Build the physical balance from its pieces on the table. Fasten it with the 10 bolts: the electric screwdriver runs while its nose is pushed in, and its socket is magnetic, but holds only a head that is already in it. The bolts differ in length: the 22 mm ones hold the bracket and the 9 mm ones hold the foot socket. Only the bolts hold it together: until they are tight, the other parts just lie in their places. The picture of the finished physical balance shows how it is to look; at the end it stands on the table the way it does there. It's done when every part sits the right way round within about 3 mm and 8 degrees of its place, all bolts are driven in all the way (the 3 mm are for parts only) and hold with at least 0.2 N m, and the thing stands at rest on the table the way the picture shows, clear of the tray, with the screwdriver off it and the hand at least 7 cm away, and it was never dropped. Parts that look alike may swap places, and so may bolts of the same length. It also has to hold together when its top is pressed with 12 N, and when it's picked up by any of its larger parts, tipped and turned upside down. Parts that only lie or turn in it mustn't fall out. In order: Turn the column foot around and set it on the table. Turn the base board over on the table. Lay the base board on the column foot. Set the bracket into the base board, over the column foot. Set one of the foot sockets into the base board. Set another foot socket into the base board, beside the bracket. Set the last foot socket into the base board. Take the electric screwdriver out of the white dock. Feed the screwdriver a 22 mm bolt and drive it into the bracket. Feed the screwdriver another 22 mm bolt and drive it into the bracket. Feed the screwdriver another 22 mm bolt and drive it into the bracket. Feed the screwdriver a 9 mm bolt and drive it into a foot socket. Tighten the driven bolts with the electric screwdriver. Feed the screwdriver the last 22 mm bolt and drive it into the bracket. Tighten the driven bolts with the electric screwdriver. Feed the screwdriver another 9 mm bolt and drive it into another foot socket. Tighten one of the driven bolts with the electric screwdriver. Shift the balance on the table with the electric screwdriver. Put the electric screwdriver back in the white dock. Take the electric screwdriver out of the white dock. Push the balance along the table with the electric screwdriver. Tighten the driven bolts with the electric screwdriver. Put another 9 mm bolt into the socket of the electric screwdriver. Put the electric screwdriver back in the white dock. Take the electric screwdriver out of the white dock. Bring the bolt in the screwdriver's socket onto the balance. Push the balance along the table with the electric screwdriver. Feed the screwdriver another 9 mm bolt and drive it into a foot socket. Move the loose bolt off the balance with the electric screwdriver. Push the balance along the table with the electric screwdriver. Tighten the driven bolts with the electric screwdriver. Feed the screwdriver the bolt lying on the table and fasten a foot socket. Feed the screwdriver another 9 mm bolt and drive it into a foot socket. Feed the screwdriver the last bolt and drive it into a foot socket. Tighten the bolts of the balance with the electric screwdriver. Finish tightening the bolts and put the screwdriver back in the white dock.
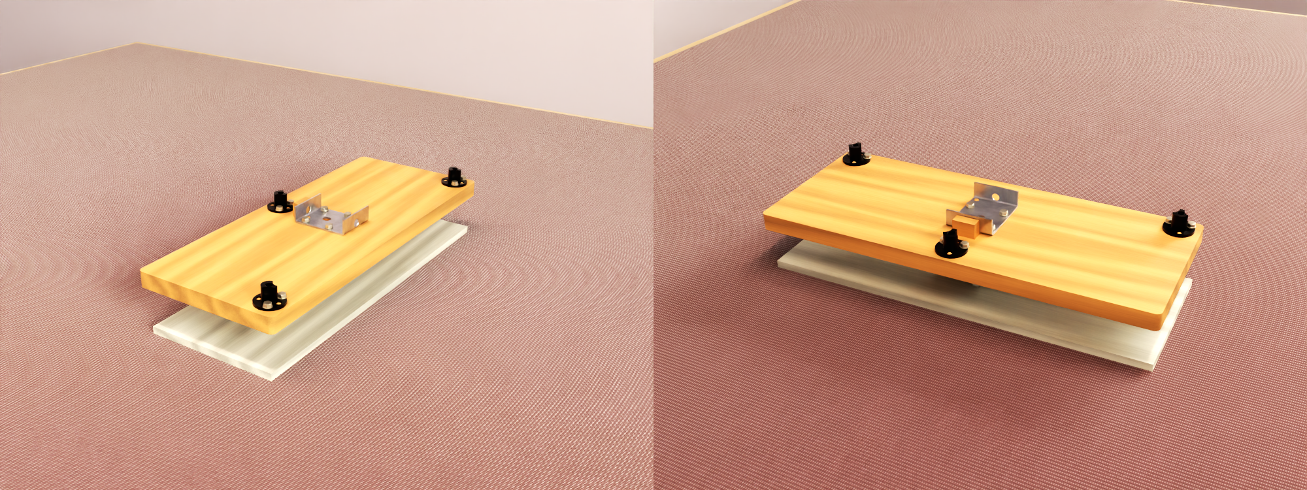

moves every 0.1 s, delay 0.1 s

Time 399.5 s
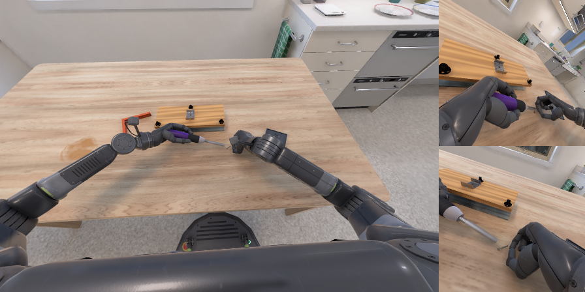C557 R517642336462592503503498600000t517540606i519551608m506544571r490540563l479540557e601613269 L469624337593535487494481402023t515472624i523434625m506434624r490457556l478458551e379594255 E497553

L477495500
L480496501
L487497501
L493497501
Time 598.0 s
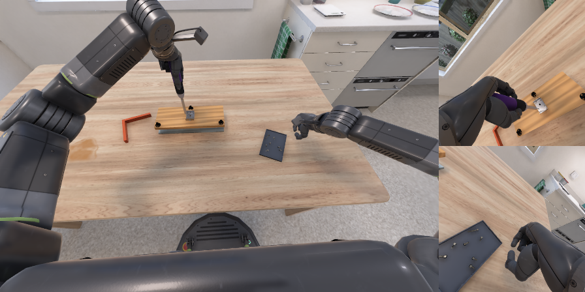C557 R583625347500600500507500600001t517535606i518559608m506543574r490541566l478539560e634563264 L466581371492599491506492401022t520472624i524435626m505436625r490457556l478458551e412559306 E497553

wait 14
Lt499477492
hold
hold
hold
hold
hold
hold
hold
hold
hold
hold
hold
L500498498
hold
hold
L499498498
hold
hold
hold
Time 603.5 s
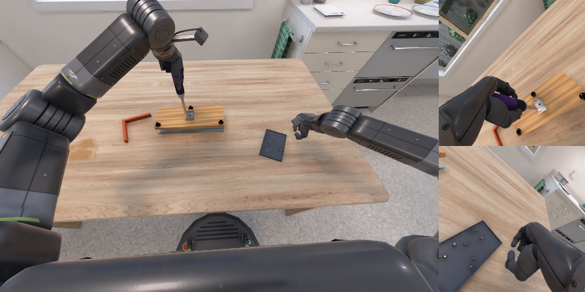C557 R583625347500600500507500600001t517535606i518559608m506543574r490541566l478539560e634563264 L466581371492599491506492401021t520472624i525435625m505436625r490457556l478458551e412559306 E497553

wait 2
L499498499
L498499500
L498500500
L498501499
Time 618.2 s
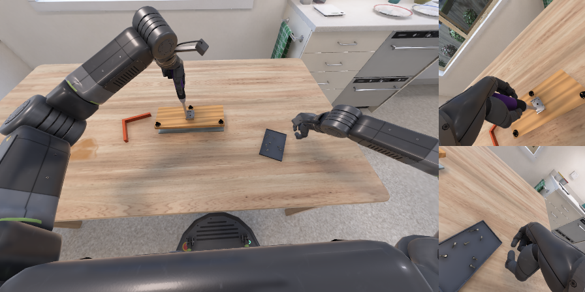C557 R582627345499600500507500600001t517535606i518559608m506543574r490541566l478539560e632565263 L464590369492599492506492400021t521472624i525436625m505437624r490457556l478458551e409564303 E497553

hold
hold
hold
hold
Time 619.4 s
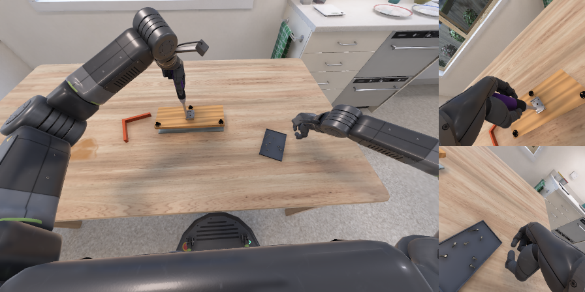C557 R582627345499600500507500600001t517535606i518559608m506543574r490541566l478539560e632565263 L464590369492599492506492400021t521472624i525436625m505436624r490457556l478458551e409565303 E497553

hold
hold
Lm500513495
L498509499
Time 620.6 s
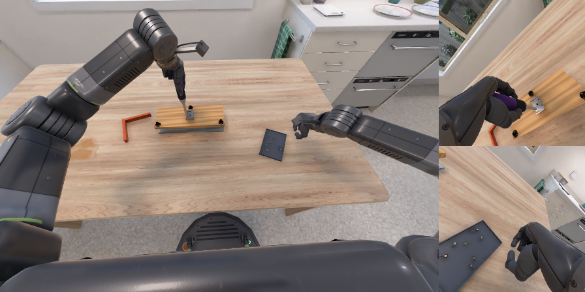C557 R582627345499600500507500600001t517535606i518559608m506543574r490541566l478539560e632565263 L464590369492599492506492400021t520472624i525436625m505437624r490457556l478458551e409565303 E497553

hold
hold
hold
hold
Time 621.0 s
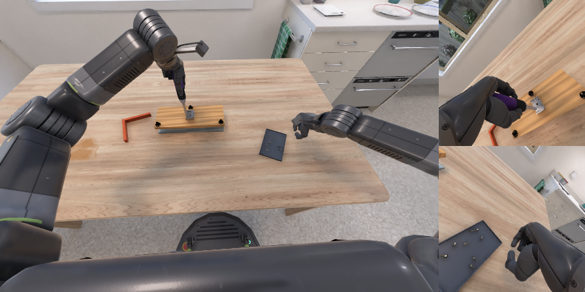C557 R582627345499600500507500600001t517535606i518559608m506543574r490541566l478539560e632565263 L464590369492599492506492400021t521472624i525436625m505437624r490457556l478458551e409565303 E497553

L498509499
hold
hold
hold
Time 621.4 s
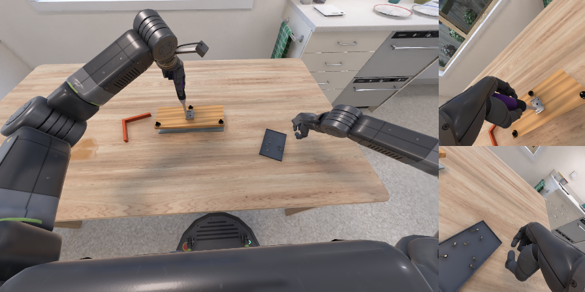C557 R582627345499600500507500600001t517535606i518559608m506543574r490541566l478539560e632565263 L464591369492599492506493400021t521472624i525436625m505437624r490457556l478458551e409565303 E497553

hold
L498509500
hold
L499509499
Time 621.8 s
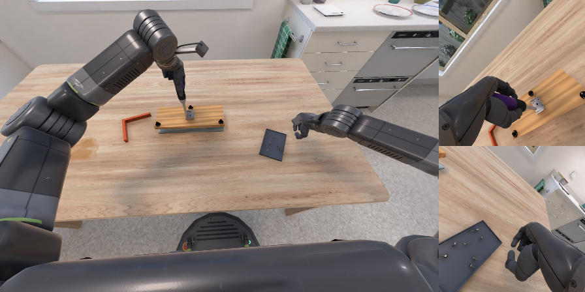C557 R582627345499600500507500600001t517535606i518559608m506543574r490541566l478539560e632565263 L464591369492599492506493400021t521472624i525436625m505437624r490457556l478458551e409565303 E497553

L499509499m501512495
hold
hold
L499509499m500512495
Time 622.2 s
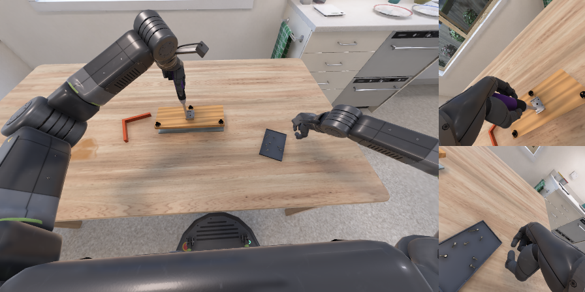C557 R582627345500600500507500600001t517535606i518559608m506543574r490541566l478539560e632565263 L464591369492599492506493400021t521472624i525436625m506437624r490457556l478458551e409565303 E497553

hold
hold
L498509499
hold
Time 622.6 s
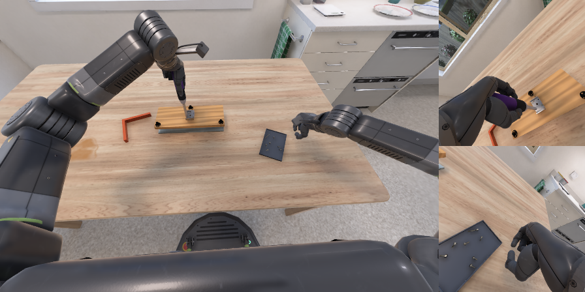C557 R582627345499600500507500600001t517535606i518559608m506543574r490541566l478539560e632565263 L464591369492599492506493400021t521472624i525436625m505437624r490457556l478458551e409565303 E497553

hold
hold
hold
Le557584495
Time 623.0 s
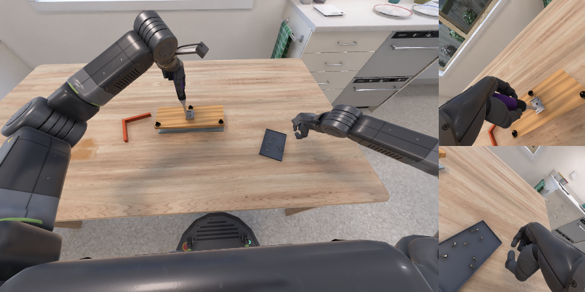C557 R582627345499600500507500600001t517535606i518559608m506543574r490541566l478539560e632565263 L464591369492599492506493400021t521472624i525436625m505437624r490457556l478458551e409565303 E497553

hold
L495512498t492471488
L492510497t490473489m500512495
Lt491475490i498514494
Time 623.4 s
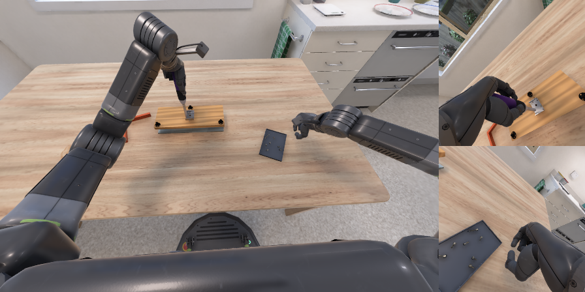C557 R582627345499600500507500600001t517535606i518559608m506543574r490541566l478539560e632565262 L465591369493599492507493400014t530467622i524438625m505437624r490457556l478458551e423585302 E497553

L496507498t488480492i498515494m500513494
L496507498t485485494i497519493m500517492
Lt484487496
hold
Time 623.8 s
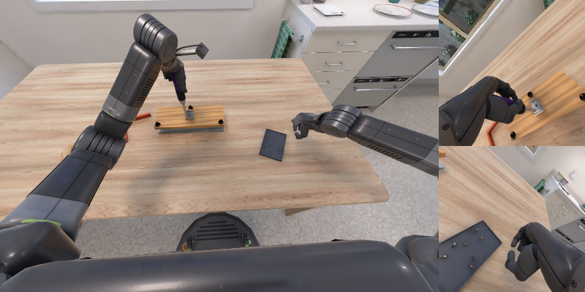C557 R582627345499600500507500600001t517535606i518559608m506543574r490541566l478539560e632565262 L465592369494600494506494400003t532458619i524441624m504439624r489458556l478459551e423586301 E497553

L496508497t484485494i497516494
Lt484484494
hold
L496507497t483485494i497515494m502516493e506505499
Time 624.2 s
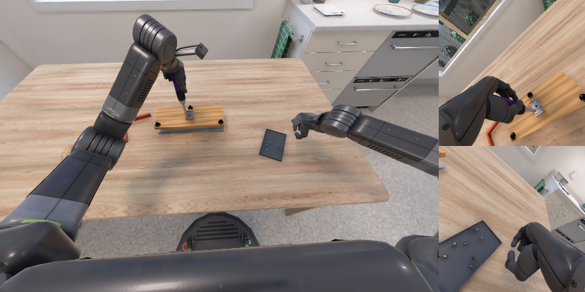C557 R581627345499600500507500600001t517535606i518559608m506543574r490541566l478539560e632565262 L465592369494600494506495400003t532458620i524442625m504439624r489458556l478459551e423586301 E497553

L497505497t482487495i497514494m502515493
L497502497t482488496i497513495m501515493
L497499497t481489496i497512495m499513494
L497498497
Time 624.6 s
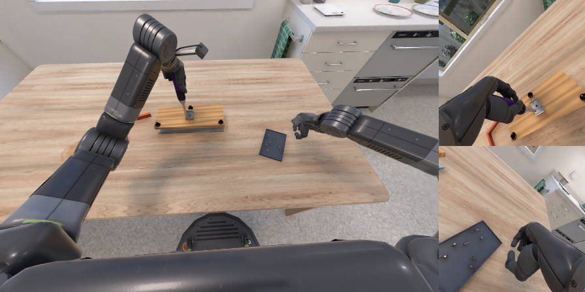C558 R583625347499600500507500600001t517535606i518559608m506543574r490541566l478539560e634563264 L466589372494600494506494400004t532459620i525442625m506439624r489457557l478458551e426585303 E497553

L496499497t480490497m499514494
Li497511496
L496501497m500514493
Lt480490497
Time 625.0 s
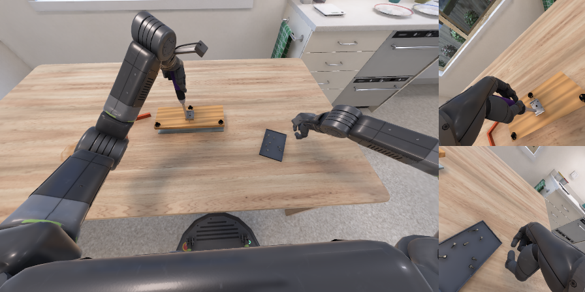C558 R583625347499600500507500600001t517535606i518559608m506543574r490541566l478539560e634563264 L466588371494600494506494400004t532459620i524441625m505439624r489457557l478458551e426584303 E497553

Lt479491497m501514493
hold
hold
hold
Lt478491497
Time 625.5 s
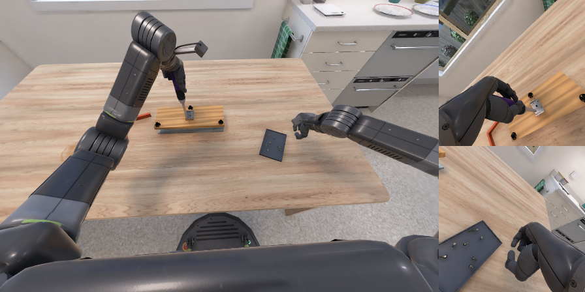C558 R583625347499600500507500600001t517535606i518559608m506543574r490541566l478539560e634563264 L466588371494600494506494400004t532460620i524441625m506439624r489457557l478458551e426584303 E497553

hold
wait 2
Lt477491497
hold
hold
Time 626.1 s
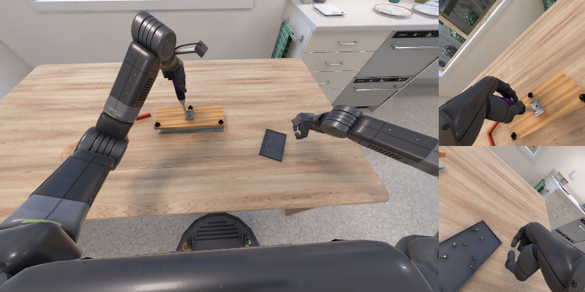C558 R583625347499600500507500600001t517535606i518559608m506543574r490541566l478539560e634563264 L466588371494600494506494400005t532460621i524441625m506439624r489457557l478458551e426584303 E497553

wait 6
Li498510496
hold
hold
hold
hold
L497502497t486493498i498508497m499512494r501500499
L497501497t495498500i499503499m500505498
L497500497t500501500i500499500m500499500r500500499
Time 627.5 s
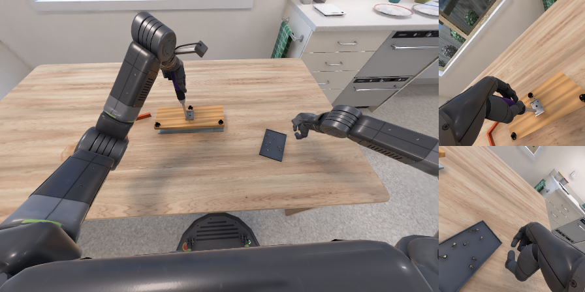C558 R583625347499600500507500600001t517535606i518559608m506543574r490541566l478539560e634563264 L466588371494600494506494400005t532460621i525441625m506439624r489457557l478458551e426584303 E497553

L498498496t499502500i500499500r500500499
L499495496498499501500t498503501i500499500m500499500r500500499
Lt497504501i500499500m500499500
L500495499t496507502i499495500m500496500r500500501l500500501
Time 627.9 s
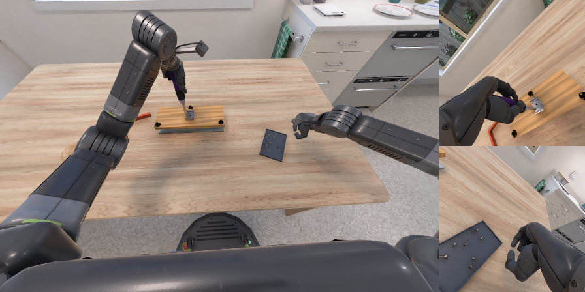C558 R583625347500600500507500600001t517535606i518559608m506543574r490541566l478539560e634563264 L466588370493599492507493401011t534462620i525437625m506435625r488457557l478458551e426584304 E497553

L500497499t489514504i500491500m501493500r501501502l500500503
L499498499t486516504i499491500m501493500r501503505l500501503
Lt486515502i499496500m500497500r501502506l501502505
L499501500t484510500r502503510l501502504
